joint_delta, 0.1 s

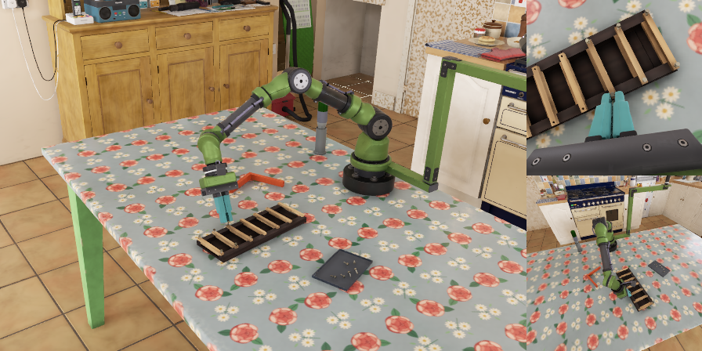R joints 20 56 13 68 1 72 54, 546 -14 37, 7 49 -87, 99 -13 0, 6. Camera 1245 1129 814, -53 -73 -43, -82 58 2

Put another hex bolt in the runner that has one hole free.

R501500500506503493499494
